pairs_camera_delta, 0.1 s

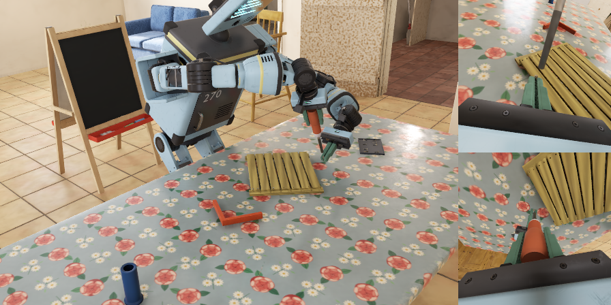R 290 -107 1527, 31 67 68, -93 7 35, 34. L 353 18 1654, -54 75 -38, -76 -25 60, 3. Base. Camera 810, -4 -90 -43

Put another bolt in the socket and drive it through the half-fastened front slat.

R: position x=+1 y=+5 z=+1 rotation rx=+0.1 ry=+0.0 rz=-0.1 grip=-34 | L: position x=+0 y=+0 z=+0 grip=+3
